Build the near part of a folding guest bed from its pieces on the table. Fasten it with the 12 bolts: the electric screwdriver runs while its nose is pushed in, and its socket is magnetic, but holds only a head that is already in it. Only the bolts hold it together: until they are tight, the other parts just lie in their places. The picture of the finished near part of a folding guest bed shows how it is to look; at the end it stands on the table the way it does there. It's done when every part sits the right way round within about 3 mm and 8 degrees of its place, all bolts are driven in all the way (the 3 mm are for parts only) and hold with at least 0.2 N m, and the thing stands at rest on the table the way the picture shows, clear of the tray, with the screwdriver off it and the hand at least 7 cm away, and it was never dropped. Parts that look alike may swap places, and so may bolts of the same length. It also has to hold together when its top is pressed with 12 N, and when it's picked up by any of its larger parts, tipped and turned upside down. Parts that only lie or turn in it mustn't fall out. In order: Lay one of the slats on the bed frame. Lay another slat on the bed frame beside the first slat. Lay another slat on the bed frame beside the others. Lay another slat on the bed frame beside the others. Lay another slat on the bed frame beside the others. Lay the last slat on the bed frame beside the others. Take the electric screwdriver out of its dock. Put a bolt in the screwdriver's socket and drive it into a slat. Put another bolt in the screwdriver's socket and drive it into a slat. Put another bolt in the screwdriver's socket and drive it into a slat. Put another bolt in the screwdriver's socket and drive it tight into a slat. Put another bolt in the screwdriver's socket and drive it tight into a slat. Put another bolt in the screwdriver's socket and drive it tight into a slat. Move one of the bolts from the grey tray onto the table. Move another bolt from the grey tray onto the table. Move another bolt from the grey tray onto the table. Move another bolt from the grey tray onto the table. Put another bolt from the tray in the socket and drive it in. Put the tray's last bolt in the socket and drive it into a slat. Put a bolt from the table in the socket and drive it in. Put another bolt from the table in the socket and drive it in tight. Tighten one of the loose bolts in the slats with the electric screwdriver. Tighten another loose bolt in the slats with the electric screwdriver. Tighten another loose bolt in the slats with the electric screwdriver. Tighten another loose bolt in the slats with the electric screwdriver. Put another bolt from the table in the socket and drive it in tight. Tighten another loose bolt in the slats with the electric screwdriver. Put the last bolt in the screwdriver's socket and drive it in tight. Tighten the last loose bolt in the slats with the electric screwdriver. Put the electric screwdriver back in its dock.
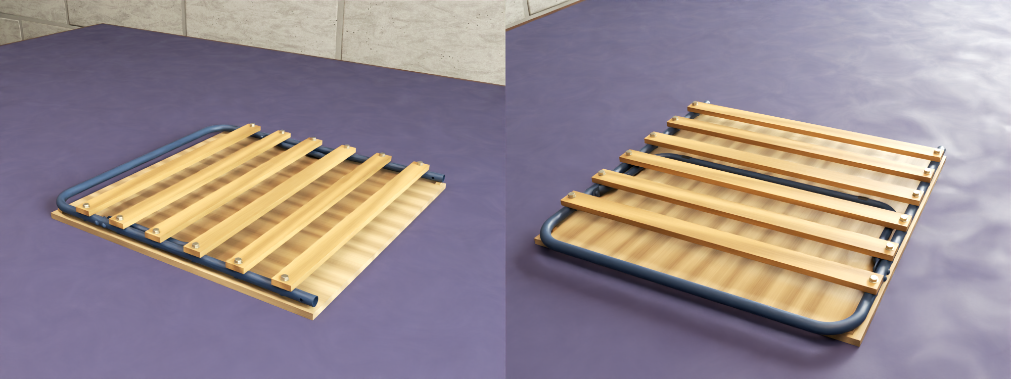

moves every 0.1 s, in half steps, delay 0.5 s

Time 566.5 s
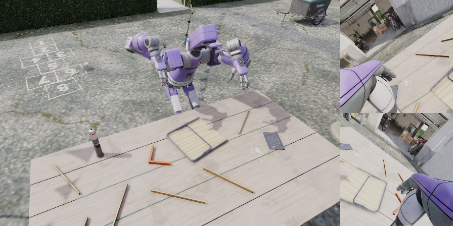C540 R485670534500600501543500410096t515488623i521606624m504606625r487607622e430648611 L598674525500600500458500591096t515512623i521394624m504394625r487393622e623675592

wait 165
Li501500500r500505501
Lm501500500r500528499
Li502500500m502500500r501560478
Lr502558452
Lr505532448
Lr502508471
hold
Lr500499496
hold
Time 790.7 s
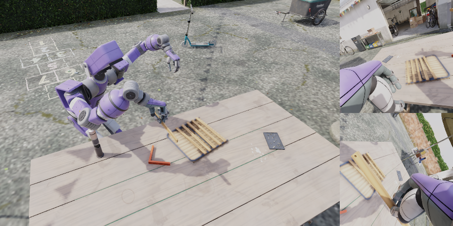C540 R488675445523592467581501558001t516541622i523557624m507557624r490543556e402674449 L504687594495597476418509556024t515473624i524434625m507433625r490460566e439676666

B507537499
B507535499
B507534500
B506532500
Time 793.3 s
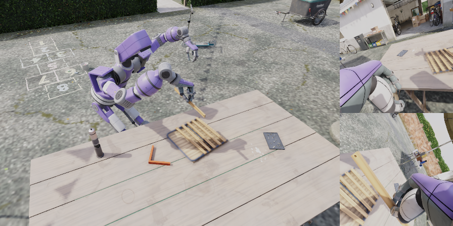C540 R522675484523592467581501558001t516541622i523557624m507557624r490543556e434674487 L537687633495597476418509556024t515473624i524434625m507433625r490460566e471676704

R499584498
R500594500
R499598498
R500600500
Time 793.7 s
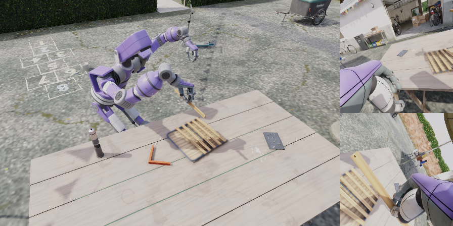C540 R522680484523592467581501558001t516541622i523557624m507557624r490543556e433677486 L537687633495597476418509556024t515473624i524434625m507433625r490460566e471676704

R500600500e472550489
R498598501
R498598501
R498600501500500500500
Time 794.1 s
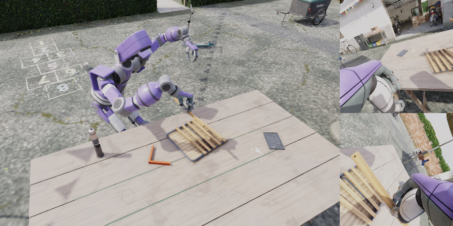C540 R522699484523591467581501558001t516541622i523557624m507557624r490543556e429689482 L537687633495597476418509556024t515473624i524434625m507433625r490460566e471676704

R500596500
R500596500
R500592500
R498580501
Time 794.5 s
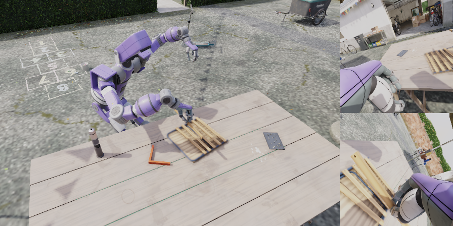C540 R521720484523592467581501558001t516541622i523557624m507557624r490543556e423700481 L537687633495597476418509556024t515473624i524434625m507433625r490460566e471677703

R498568501
R500540500
hold
R500502500
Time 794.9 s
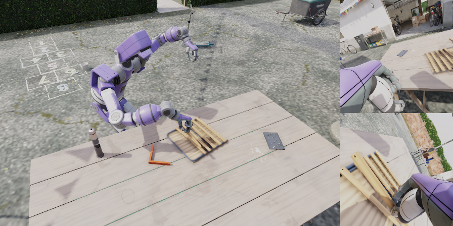C540 R521740484523592467581501558001t516541622i523557624m507557624r490543556e420710482 L537687633495597476418509556024t515473624i524434625m507433625r490460566e471677703

hold
hold
hold
hold
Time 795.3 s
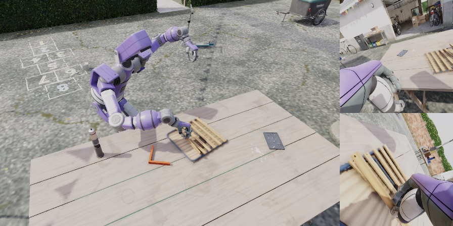C540 R521749484523591467581501558001t516541622i523557624m507557624r490543556e419714483 L537687633495597476418509556024t515473624i524434625m507433625r490460566e471677703

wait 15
Rt502508498
hold
Rt501509497
Rm499496499
Ri499494498
hold
Rt501510497m500495498
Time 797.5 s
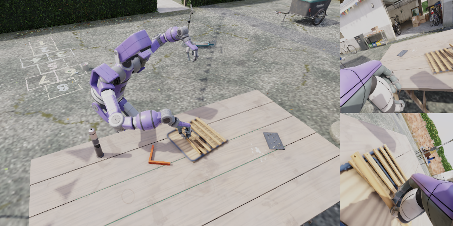C540 R521749484523592467581501558001t517541623i523557624m507557624r490543556e419714483 L537687633495597476418509556024t515473624i524434625m507433625r490460566e471677703

Ri499493498
hold
Rm500495498
Rt501511496i499492497m500494498
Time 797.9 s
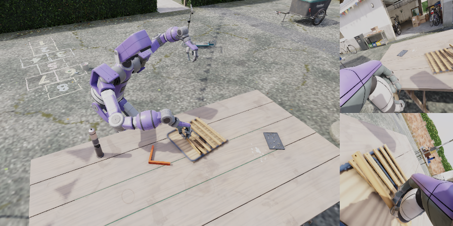C540 R521750484523592467581501558001t516541623i523557624m506557624r490543556e419714483 L537687633495597476418509556024t515473624i524434625m507433625r490460566e471677703

hold
hold
hold
hold
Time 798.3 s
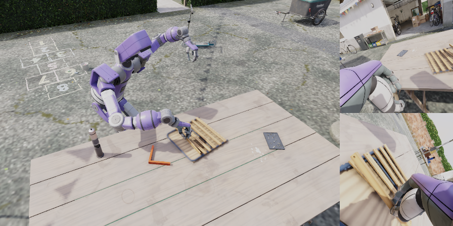C540 R521749484523592467581501558001t516541623i523557625m506557624r490543556e419714483 L537687633495597476418509556024t515473624i524434625m507433625r490460566e471677703

Rm499494497
hold
R500502500
R499506498501498497500t501512495
R500510496502496495500
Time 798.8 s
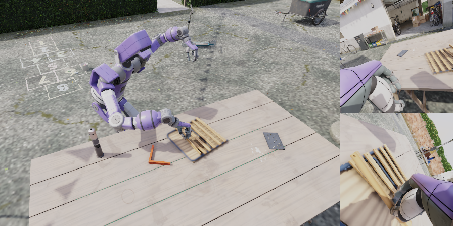C540 R521749484523592467581501558000t516541623i524556625m507557625r490543556e419714483 L537687633495597476418509556024t515473624i524434625m507433625r490460566e471677703

R500510496504496494500
R498510496505496496500
R498510496503494496500
R500512496502494495500
